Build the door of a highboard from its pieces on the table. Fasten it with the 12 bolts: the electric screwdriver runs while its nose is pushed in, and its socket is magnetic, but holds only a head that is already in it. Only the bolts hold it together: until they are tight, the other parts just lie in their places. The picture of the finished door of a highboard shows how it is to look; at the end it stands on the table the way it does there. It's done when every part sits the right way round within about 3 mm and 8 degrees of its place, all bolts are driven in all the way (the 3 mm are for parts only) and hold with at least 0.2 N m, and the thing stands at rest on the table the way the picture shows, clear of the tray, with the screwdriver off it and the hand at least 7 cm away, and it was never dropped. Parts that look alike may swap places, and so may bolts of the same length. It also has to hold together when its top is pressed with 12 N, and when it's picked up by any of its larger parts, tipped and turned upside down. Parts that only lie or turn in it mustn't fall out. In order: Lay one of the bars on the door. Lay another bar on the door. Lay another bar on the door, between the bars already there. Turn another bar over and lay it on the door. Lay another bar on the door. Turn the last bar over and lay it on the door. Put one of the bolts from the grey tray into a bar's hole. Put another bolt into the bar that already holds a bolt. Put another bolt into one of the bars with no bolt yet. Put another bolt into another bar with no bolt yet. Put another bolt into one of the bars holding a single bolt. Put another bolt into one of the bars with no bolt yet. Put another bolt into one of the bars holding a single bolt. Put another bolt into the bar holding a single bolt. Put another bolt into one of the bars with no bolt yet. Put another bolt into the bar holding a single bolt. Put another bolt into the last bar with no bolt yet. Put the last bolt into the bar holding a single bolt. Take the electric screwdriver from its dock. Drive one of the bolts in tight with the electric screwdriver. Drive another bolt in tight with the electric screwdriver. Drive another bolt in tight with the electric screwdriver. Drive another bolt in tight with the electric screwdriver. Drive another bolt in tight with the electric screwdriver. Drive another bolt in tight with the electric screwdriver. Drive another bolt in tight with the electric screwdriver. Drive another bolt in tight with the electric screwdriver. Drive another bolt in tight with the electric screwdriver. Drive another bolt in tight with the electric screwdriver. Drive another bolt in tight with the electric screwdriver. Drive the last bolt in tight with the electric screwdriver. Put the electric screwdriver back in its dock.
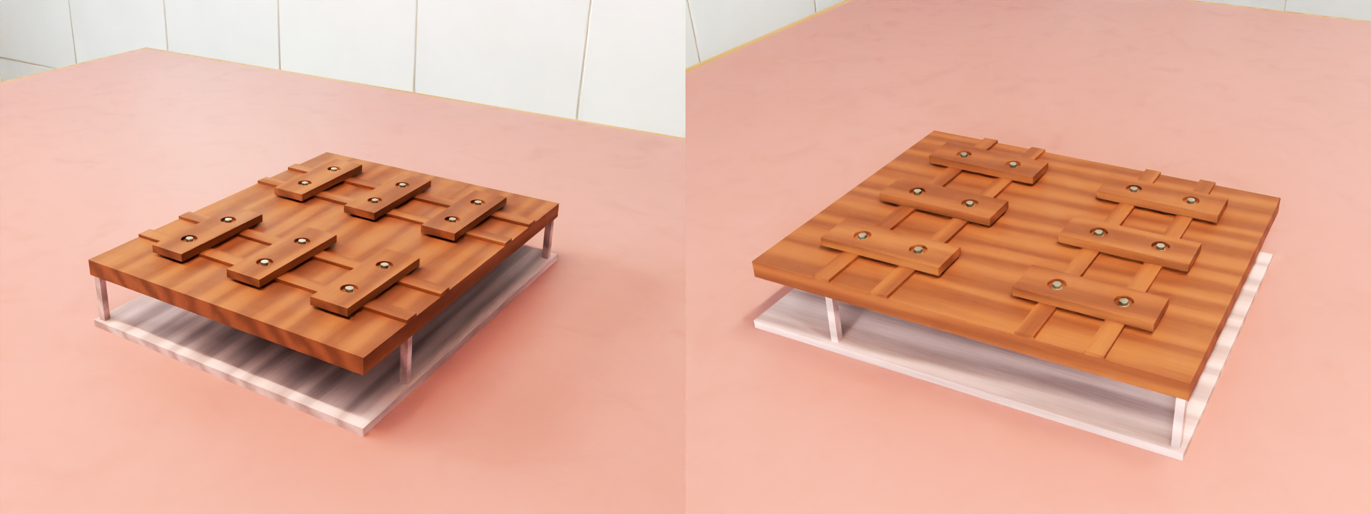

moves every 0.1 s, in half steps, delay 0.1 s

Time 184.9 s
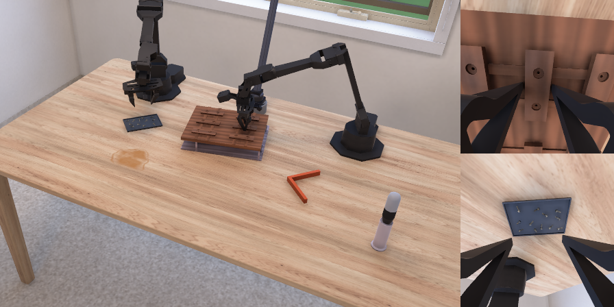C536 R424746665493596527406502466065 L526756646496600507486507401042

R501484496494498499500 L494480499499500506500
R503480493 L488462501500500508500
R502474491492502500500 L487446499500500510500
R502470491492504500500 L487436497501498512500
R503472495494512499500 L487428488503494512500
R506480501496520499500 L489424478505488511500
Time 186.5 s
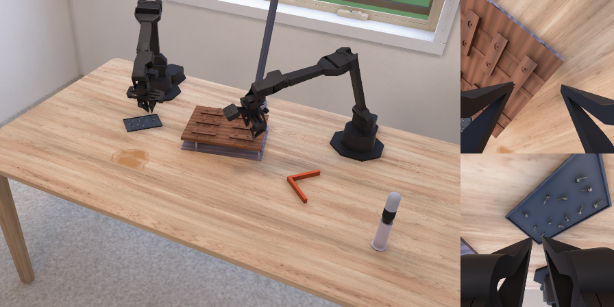C536 R431759671515593532405505531013 L529740613487594531543533416062

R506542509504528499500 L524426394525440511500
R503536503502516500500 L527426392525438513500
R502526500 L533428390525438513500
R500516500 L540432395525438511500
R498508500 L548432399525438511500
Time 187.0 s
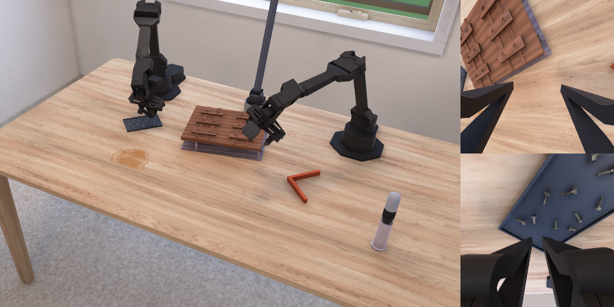C536 R433766673520592533410504544013 L535733593471587540572547449062

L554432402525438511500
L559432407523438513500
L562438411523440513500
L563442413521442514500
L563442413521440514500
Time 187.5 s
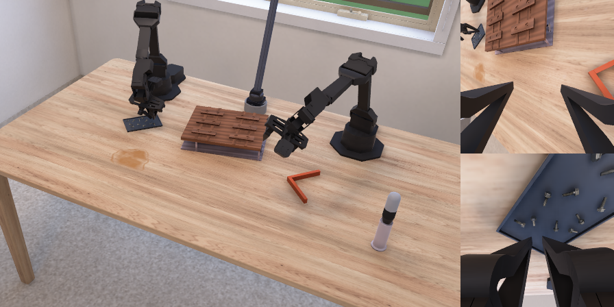C536 R433767673520592533410504544013 L546727574451578540583556493062

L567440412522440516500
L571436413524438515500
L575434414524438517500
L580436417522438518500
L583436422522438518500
